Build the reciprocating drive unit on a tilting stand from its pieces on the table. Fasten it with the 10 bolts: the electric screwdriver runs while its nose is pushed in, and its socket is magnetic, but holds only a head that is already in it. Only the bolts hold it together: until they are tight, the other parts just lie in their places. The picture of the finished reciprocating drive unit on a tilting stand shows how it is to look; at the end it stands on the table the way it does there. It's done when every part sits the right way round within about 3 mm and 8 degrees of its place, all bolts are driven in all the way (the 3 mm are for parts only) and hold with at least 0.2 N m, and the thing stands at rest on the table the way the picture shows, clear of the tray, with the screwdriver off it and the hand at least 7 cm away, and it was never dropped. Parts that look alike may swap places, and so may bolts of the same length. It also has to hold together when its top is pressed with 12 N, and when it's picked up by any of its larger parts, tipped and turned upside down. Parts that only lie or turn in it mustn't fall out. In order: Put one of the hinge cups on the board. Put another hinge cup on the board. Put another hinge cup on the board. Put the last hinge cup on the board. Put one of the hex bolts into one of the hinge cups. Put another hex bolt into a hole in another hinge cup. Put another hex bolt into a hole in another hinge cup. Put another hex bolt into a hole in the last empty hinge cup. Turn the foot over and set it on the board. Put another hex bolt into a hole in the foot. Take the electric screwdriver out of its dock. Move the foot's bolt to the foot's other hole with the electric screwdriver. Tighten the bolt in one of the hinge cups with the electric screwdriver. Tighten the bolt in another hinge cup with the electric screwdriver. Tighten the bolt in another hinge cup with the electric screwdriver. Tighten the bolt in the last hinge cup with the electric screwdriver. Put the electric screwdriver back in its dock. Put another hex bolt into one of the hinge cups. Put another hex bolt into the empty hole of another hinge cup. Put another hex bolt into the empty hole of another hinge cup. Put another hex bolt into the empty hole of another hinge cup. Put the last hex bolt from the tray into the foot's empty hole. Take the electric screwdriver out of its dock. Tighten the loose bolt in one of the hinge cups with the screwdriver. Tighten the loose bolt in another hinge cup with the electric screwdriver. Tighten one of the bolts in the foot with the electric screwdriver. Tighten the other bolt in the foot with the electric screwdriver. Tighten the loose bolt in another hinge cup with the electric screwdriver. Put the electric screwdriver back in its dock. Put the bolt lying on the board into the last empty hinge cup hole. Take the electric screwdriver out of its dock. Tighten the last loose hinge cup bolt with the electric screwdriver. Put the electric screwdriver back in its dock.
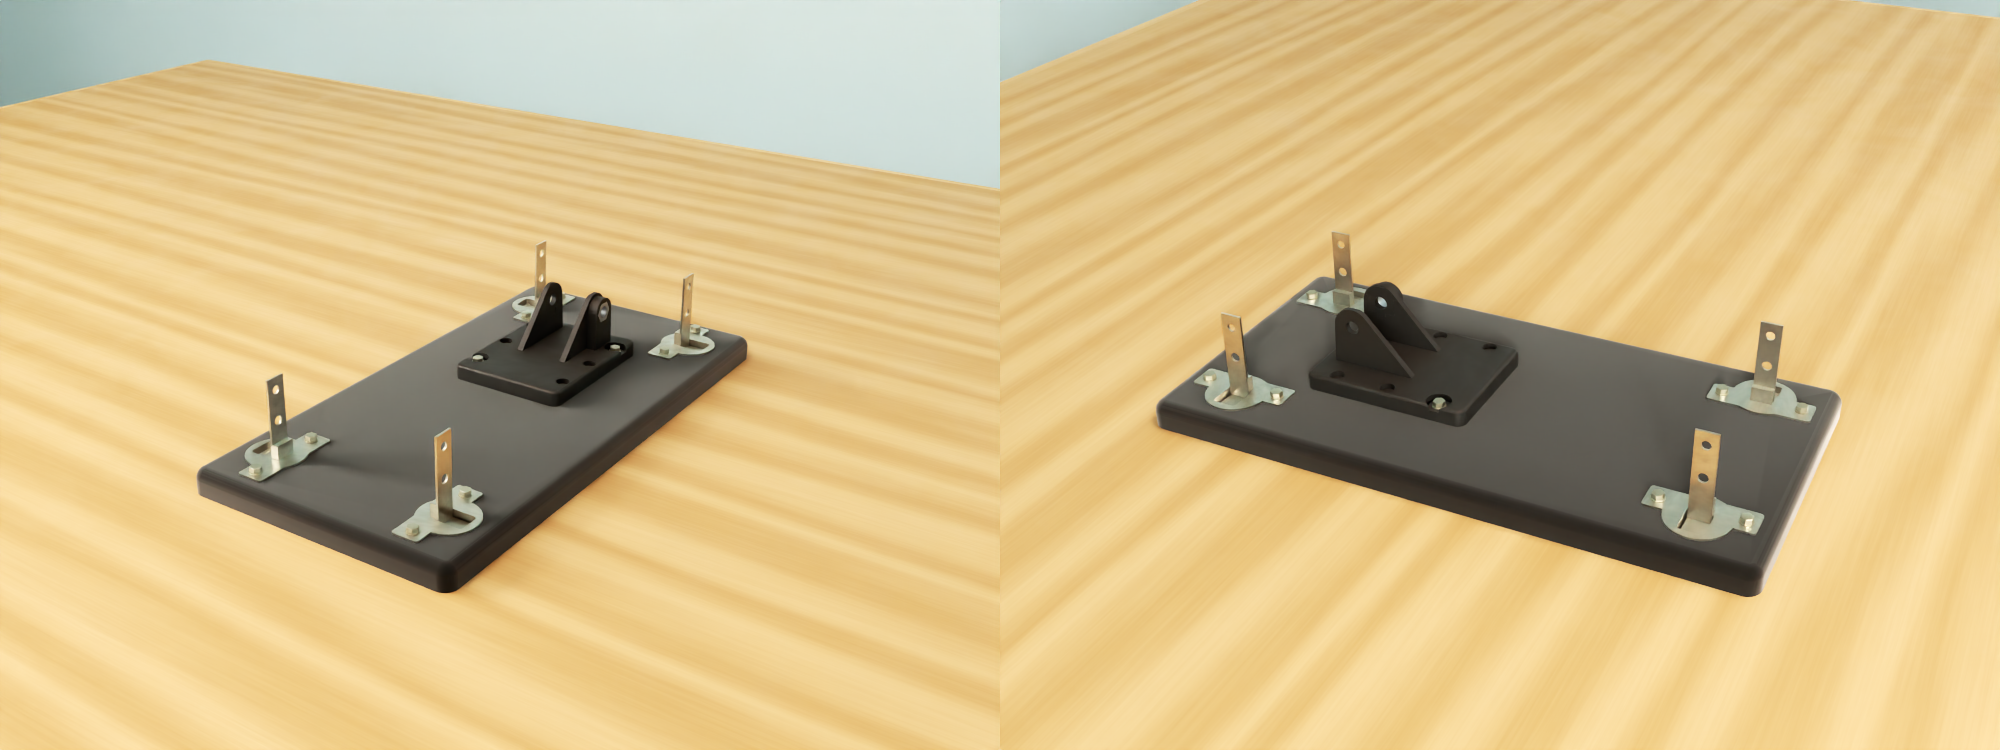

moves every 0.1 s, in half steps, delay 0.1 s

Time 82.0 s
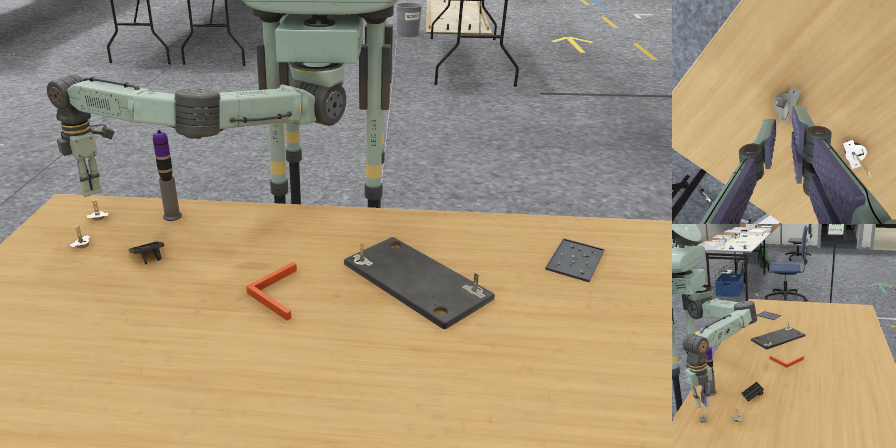C531 R346676600500600499552499415015e428616563

R499506498500544500500
R499504498500526500500
hold
R500500500500502500500
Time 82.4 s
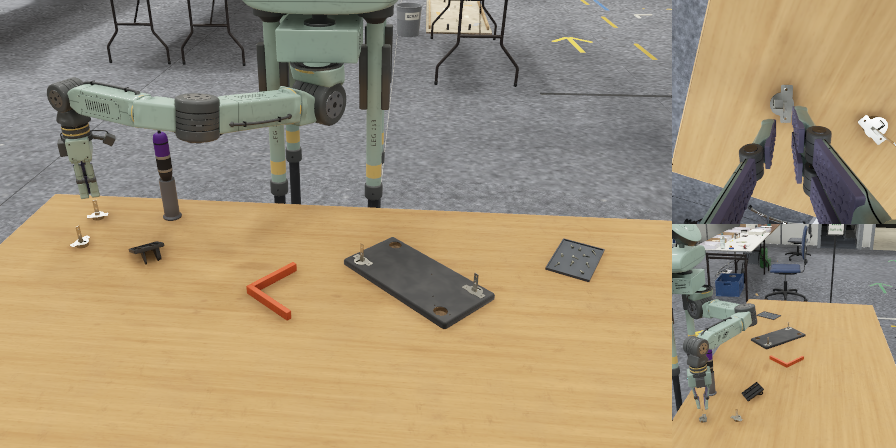C531 R345678599500600500527500404015e428618563

hold
hold
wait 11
R498506500e500496502
R499514498
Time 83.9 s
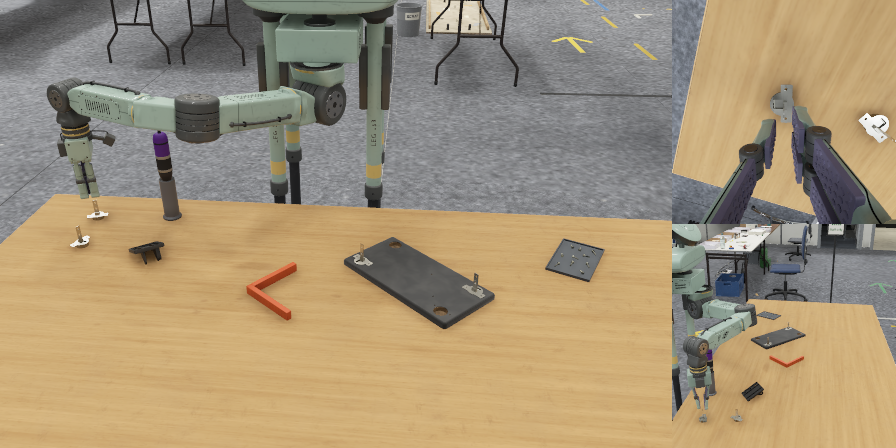C531 R345678599500600500527500404015e428617563

R499526498
R500536498502500499500
R502536500
R502528500
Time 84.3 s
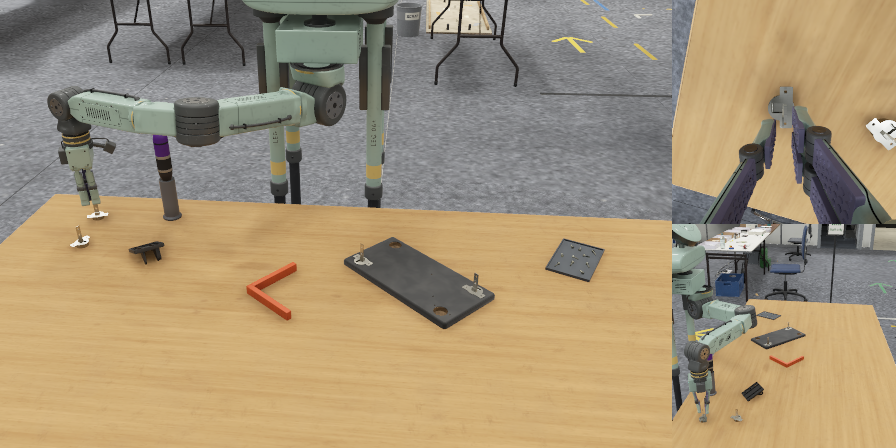C531 R345684599501600501527500404015e428621563

R502518500
R500510500
R500504502
R500502502
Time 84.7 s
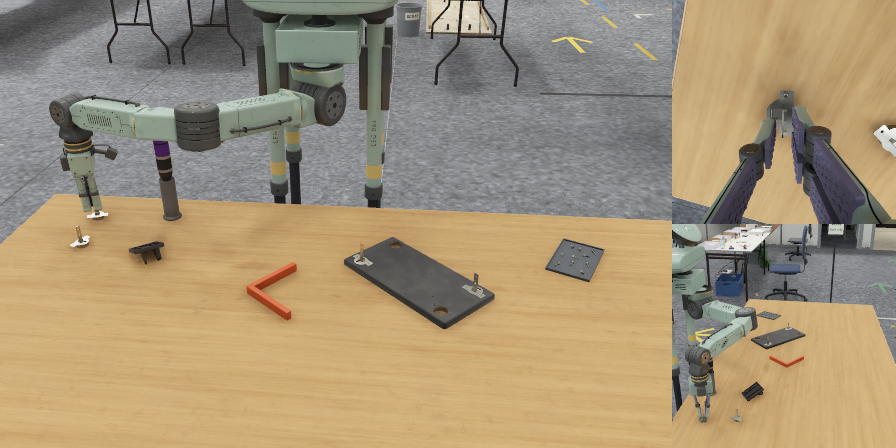C531 R345687599501600501527500404015e428622562

hold
R500500500500500500485
hold
hold
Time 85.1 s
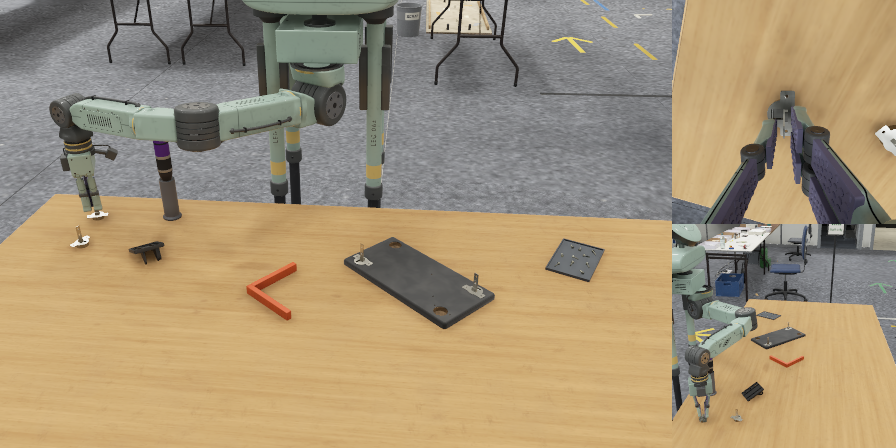C531 R345687599501600501527500404004e428622562

hold
hold
hold
hold
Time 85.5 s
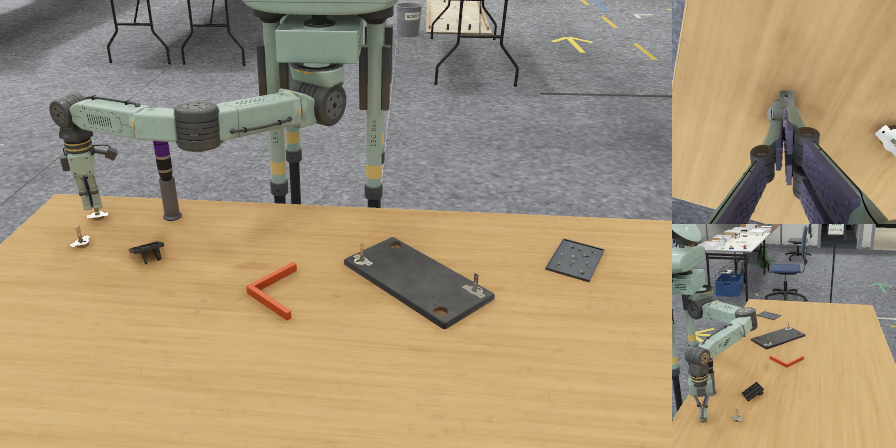C531 R345687599501600501527500404000e428622562

hold
hold
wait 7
R500498500
R500490500
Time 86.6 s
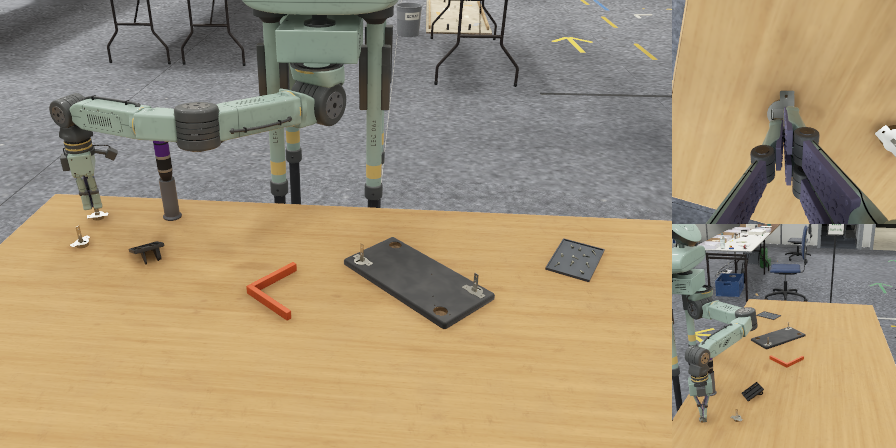C531 R345687599501600501527500404000e428622562

R500480500
R500466500e502476500
R500458500
R498464500
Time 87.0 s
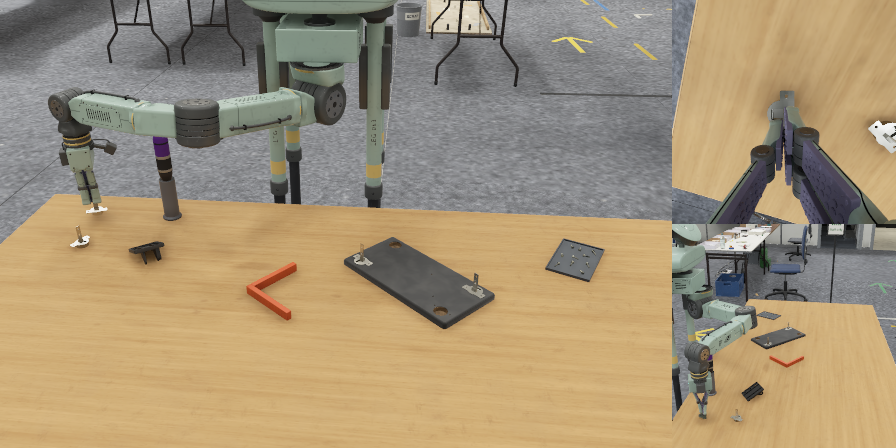C531 R345680599500600501527500404000e428618563

R500480500
R500490500
hold
hold
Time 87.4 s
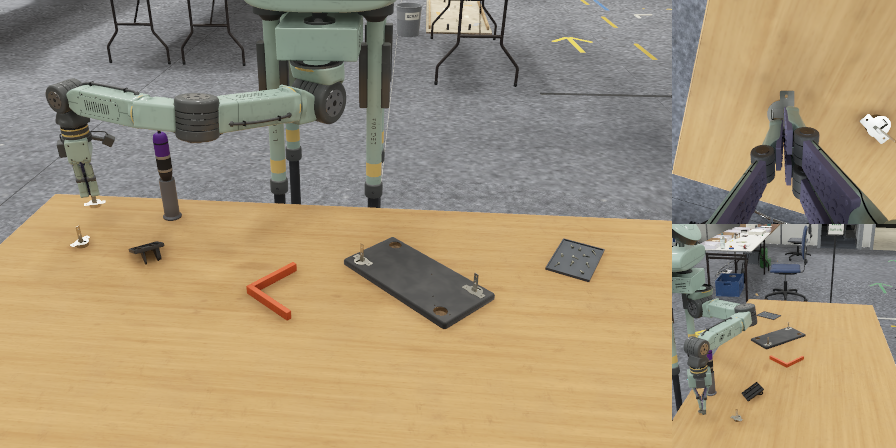C531 R345678599501600501527500404000e428617563

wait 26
R502498499
R515488491500496500500
R531476483502490499500
R554458472502484499500e550472465
R571446462501478496500
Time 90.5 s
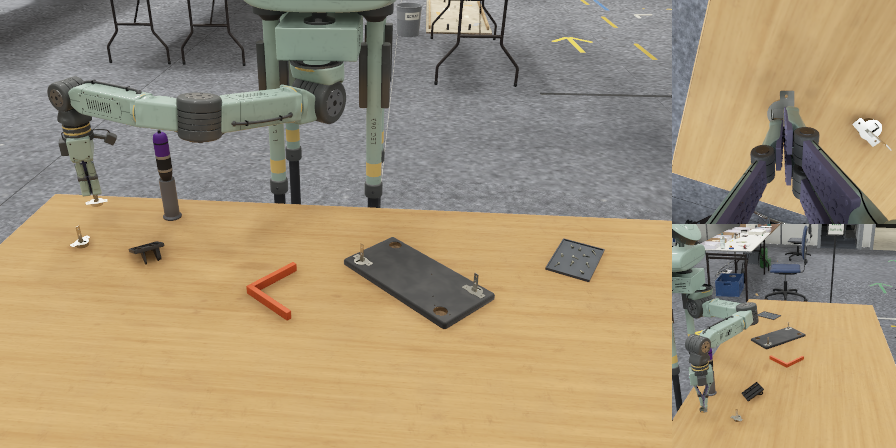C531 R351673596501600501533501406000e433615559

R583434457501476496500
R585432457503474497500
R585434457503474497500e580460466
R580442458501474494500
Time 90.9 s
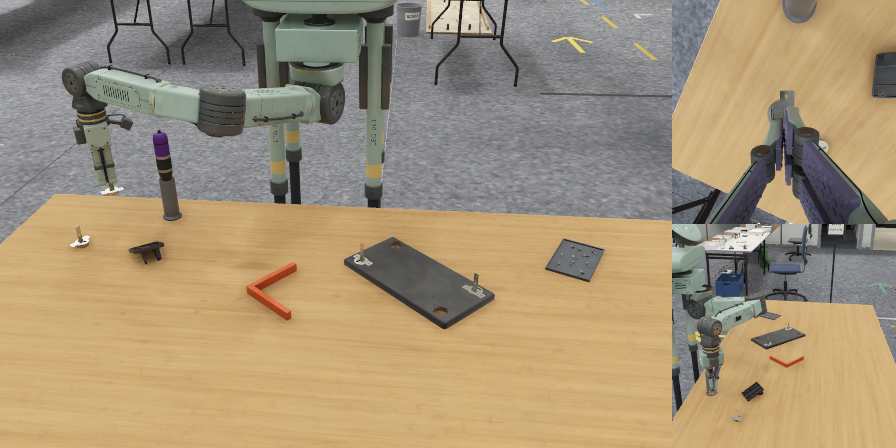C531 R368660587501600503549502413000e449607550

R585454457501474494500
R592468455501474494500e587480472
R598484452501474494500
R599494450501474494500e600492477
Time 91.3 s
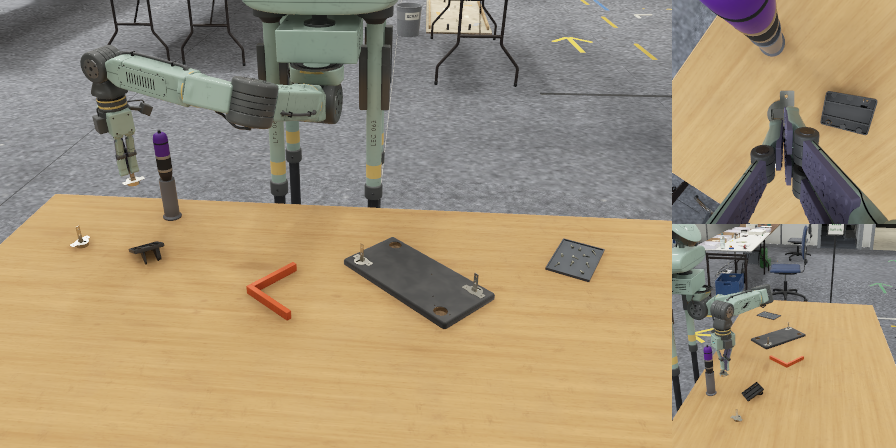C531 R383653579504600504563501422000e468603544

R599500450501474494500
R599500450501474494500
R596500452501476496500e602498494
R599502448501476494500
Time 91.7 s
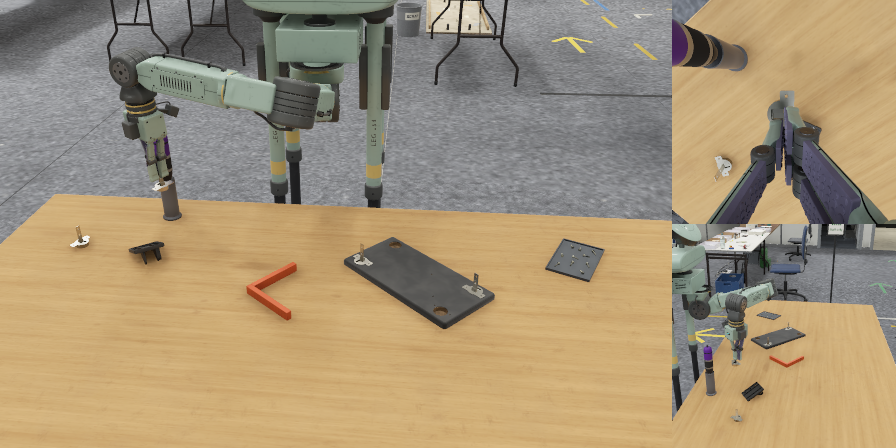C531 R406653568505600505577499436000e489603541

R600502446501474494500
R597502448501474494500e602504513
R600504446499474494500
R604504445499474496500
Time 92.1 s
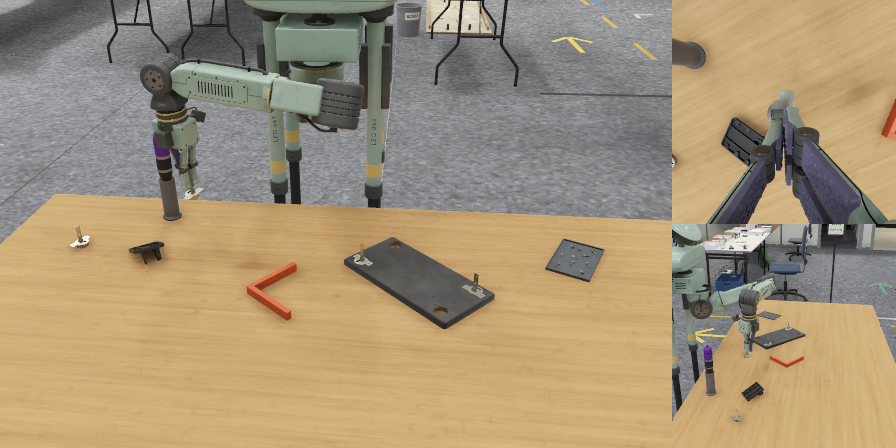C531 R423653558507600507586497450000e511603543

R604504447499476496500
R603502449501476494500e594504538
R605500452499474494500
R603498451499474494500
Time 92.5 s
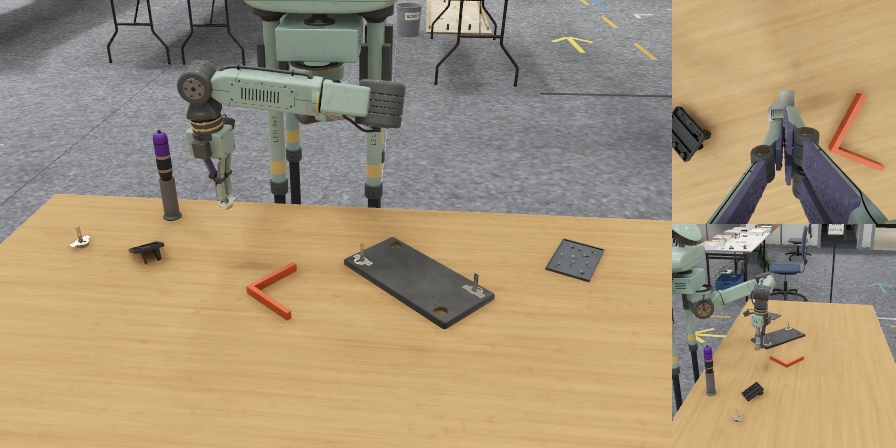C531 R445654547509599509594495465000e531605550

R601498449499474494500e575482554
R597500448499476494500e564466559
R599498450499476494500
R599496450499474496500e554494548
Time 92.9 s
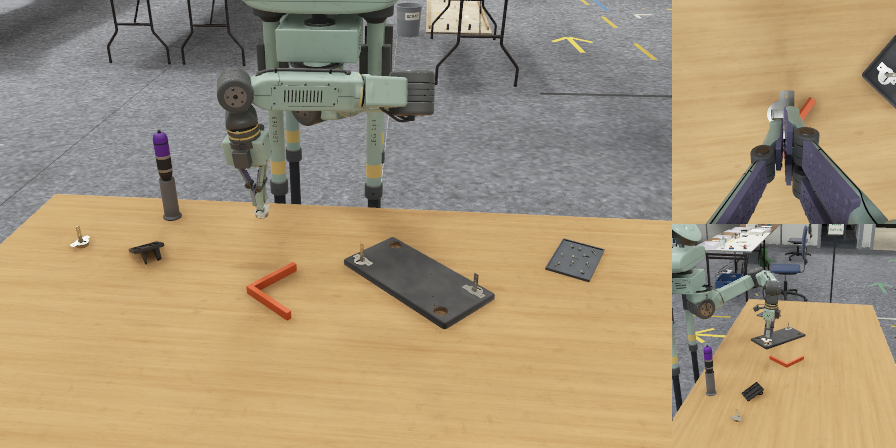C531 R468654535511599510598491485000e545602561

R599498450497474495500
R601500449498474493500
R601500451498476493500e534502537
R598498452499476494500
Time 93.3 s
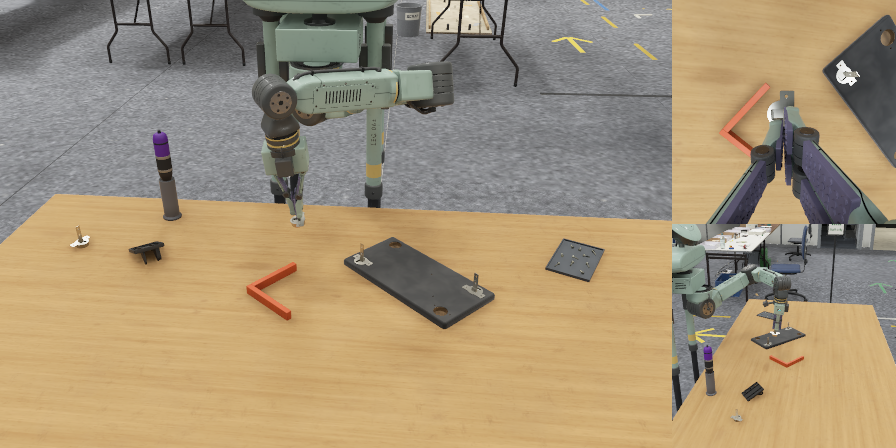C531 R486654526512599511599488501000e554603569

R601498451498476493500
R596500452498476493500e519500523
R599502450498474493500
R596502454498476493500
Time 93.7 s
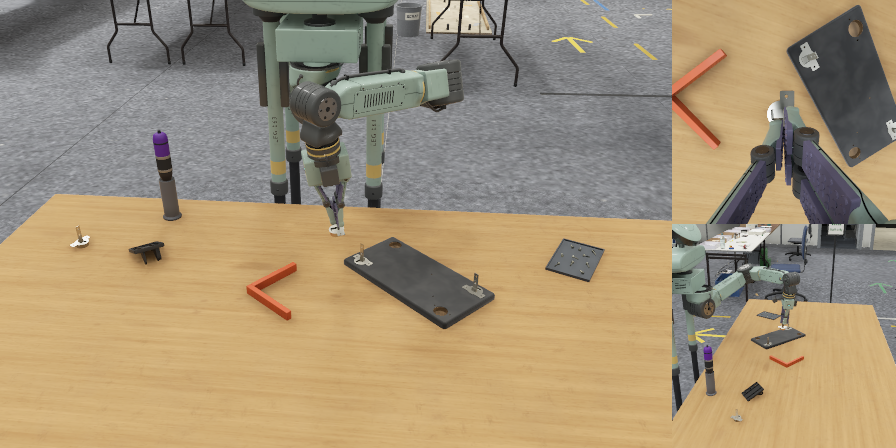C531 R506653516514598513597484519000e559603575

R593510455498476493500e509502513
R591524457498476493500
R591540458498474493500
R588552460496476493500e507524498
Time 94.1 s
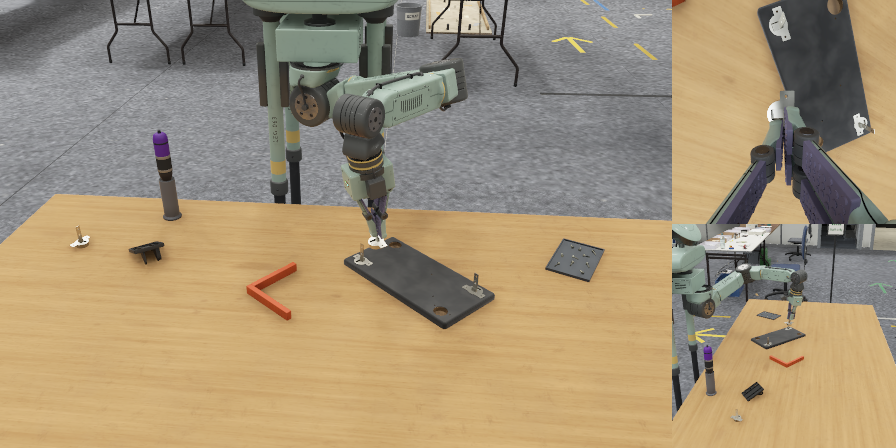C531 R528658505515598514590480538000e561606576

R587558457496476493500
R581558456496476493500
R578556459498476493500
R571552464498480493500e494524482
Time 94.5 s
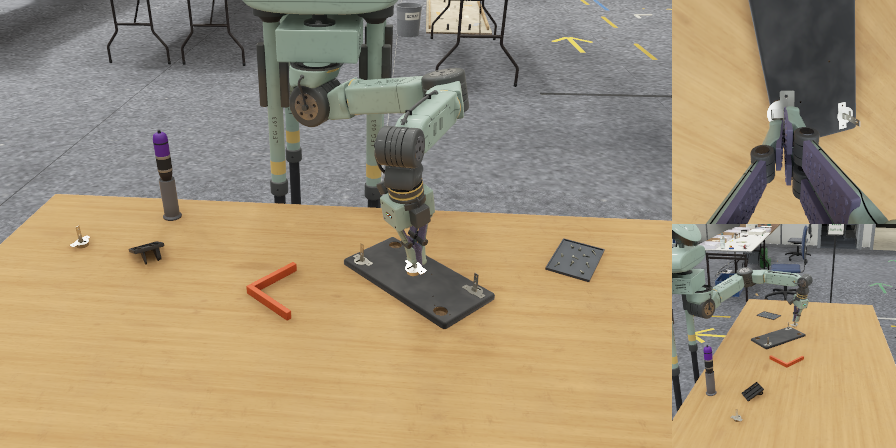C531 R543668498517597515583478552000e561612574

R550546471497486495500
R528540480497492495500
R507534489
R499524496
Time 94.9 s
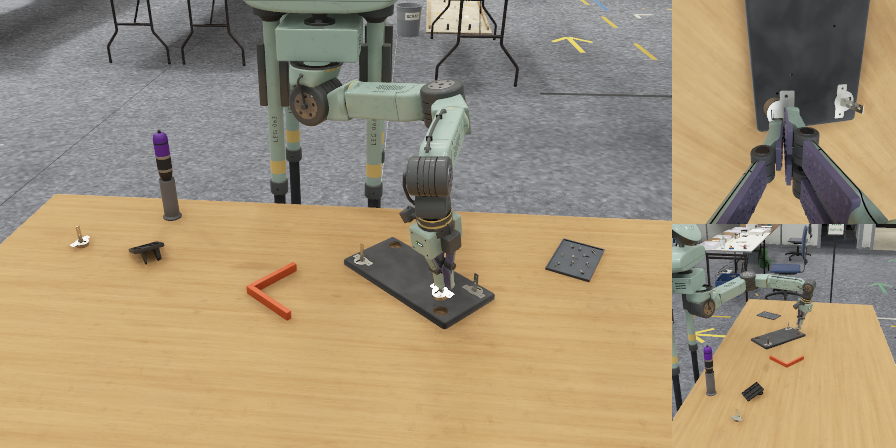C531 R553677493518597516577476560000e560616571

R496512499
R499504498
hold
hold
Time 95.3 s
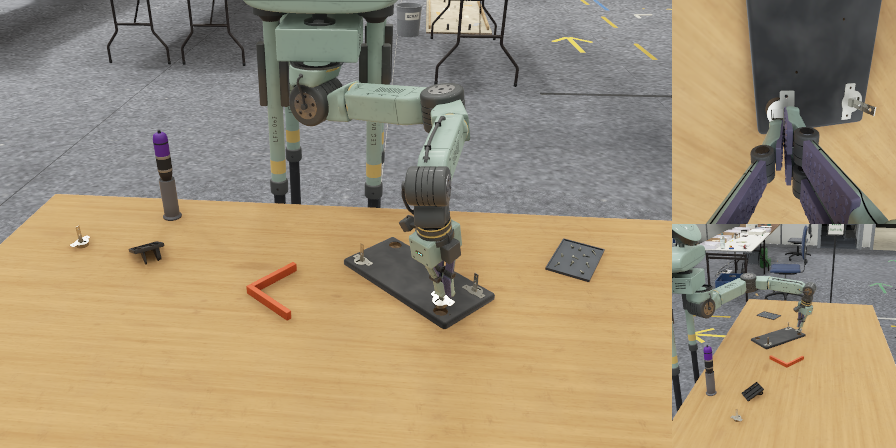C531 R553680492519597516577476560000e560617571

hold
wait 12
R500502500
R502504500500498500500
R504508501
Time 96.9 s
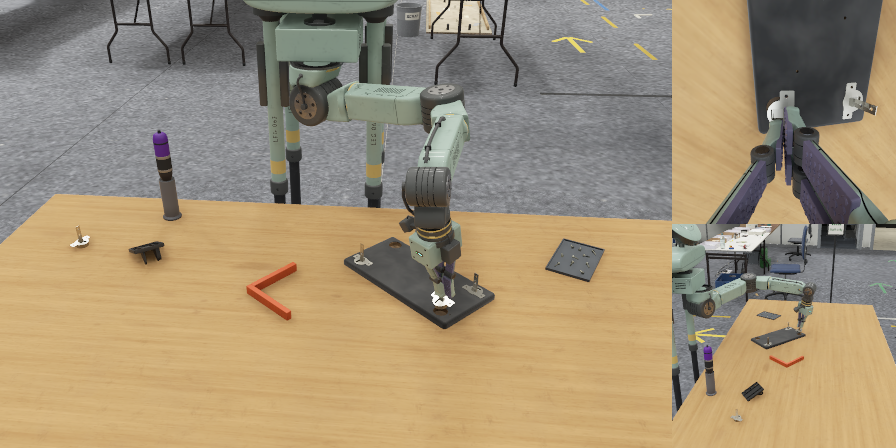C531 R553680492518597516576476560000e560617571

R502510500
R500512500
R498510500
R500508500
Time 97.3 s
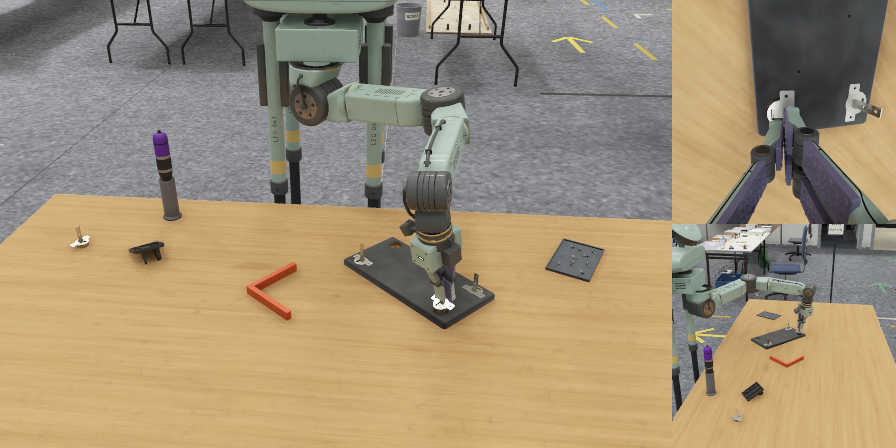C531 R553682492518597516576476560000e560619571

R498506500
R498506500
hold
R499502498
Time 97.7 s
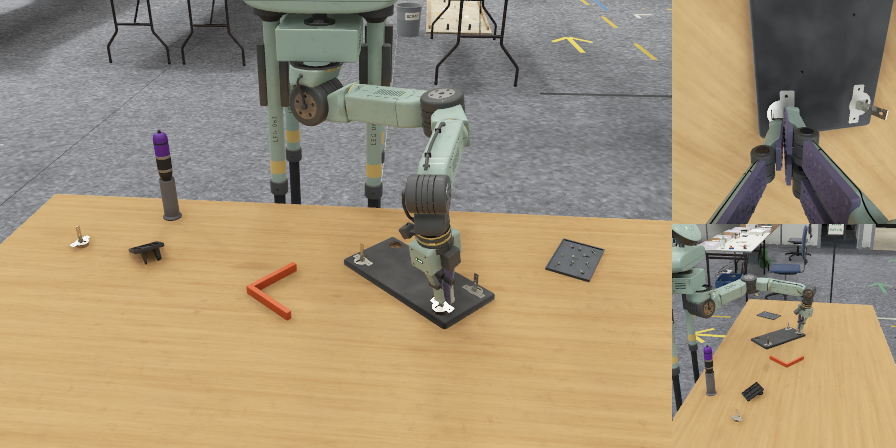C531 R552683492518597516576476560000e560619571

R499502498500500502500
R498502500497500503500
R500502502494498507500
R501500502492500508500e514498520
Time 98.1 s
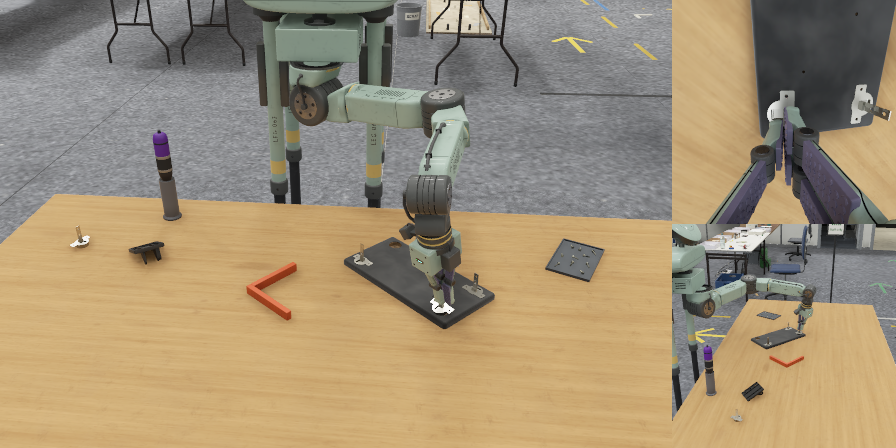C531 R553684492516598513576479561000e561620572

R501502502491500512500
R503502503491500512500
R504502501491500512500
R504502501491500512500
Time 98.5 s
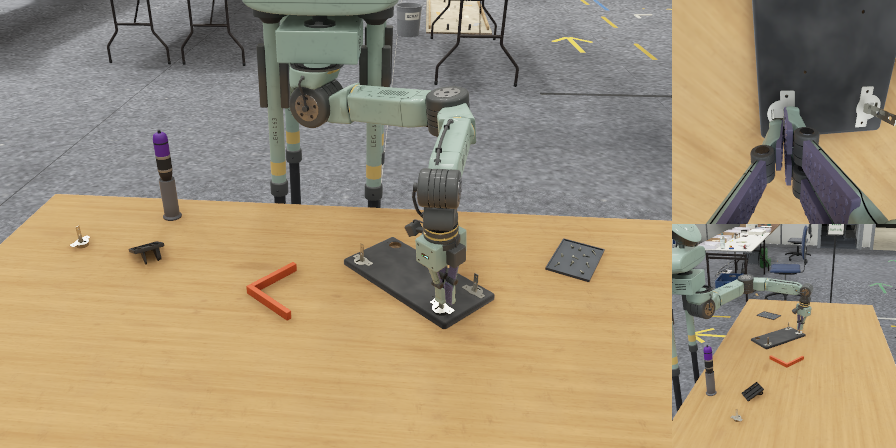C531 R554684493508599507578489562000e565621577

R504502501491500512500
R503500503491500510500
R501502502492500508500
R501502502494500507500
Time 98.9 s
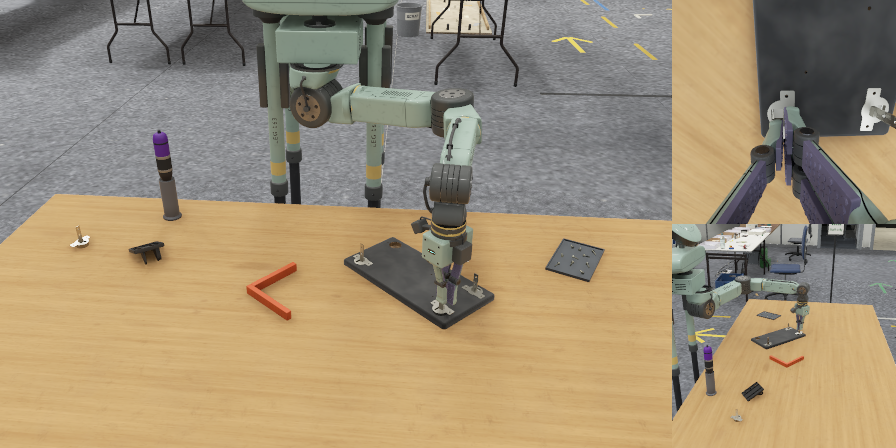C531 R554684493502600502578497562000e568623581

R501504502497500505500
R502506500
R500506500
R500504498
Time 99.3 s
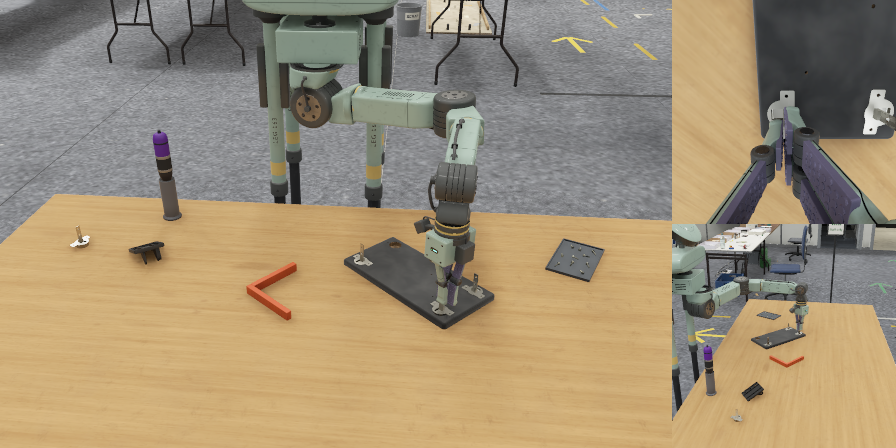C531 R554685493499600500578500562000e569624583

R500504500
hold
R500504500
hold
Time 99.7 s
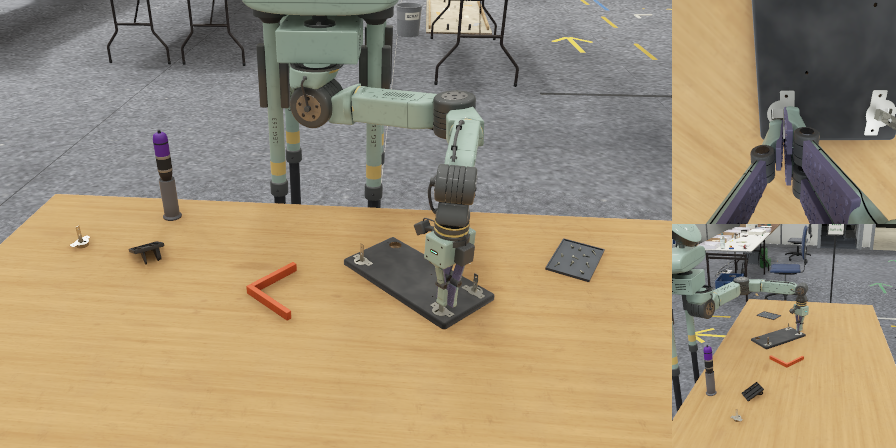C531 R554686493499600501578500562000e569625582

R500502500
R502504500
hold
hold
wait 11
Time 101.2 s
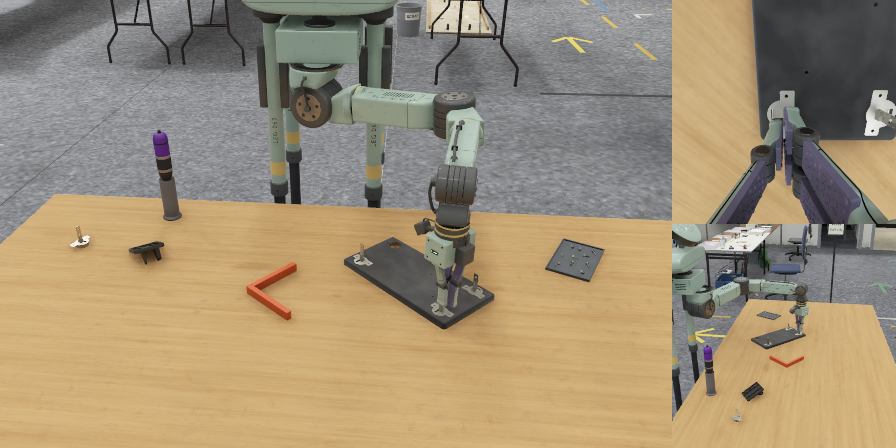C531 R555686493499600500578500562000e569625583

hold
hold
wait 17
R500504500500500500514
R500504500500500500512
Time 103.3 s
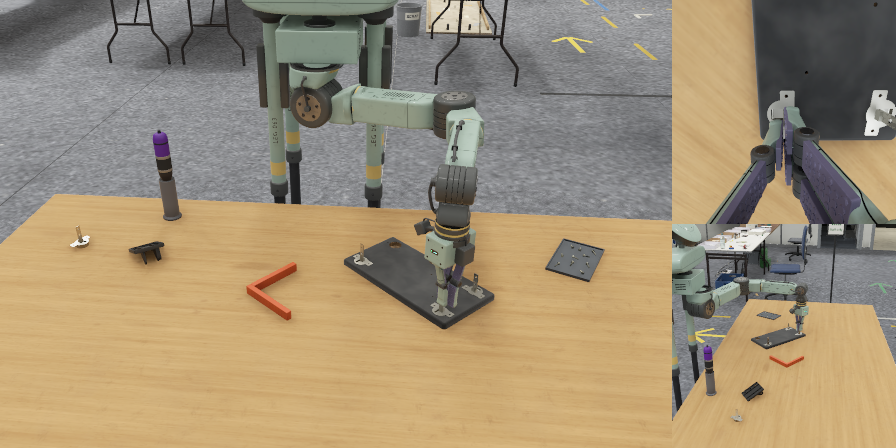C531 R555686493499600501578500562012e569625583

R500502500
hold
R500494500
R498486500
